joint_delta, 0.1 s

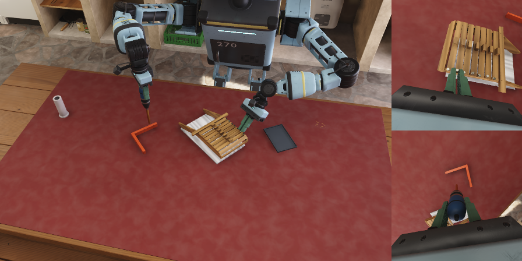R joints 144 45 -107 82 -72 94 -94, 566 -313 294, 0 0 -100, -77 -64 0, 36. L joints 109 44 -101 124 -138 52 -124, 495 86 93, 48 -41 -78, -64 -77 1, 6. Torso joints 395. Base. Camera 1561 154 1241, -65 -17 -74, -22 97 -3

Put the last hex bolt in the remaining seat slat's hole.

R501500501500501501500490 L504500501500508503498494
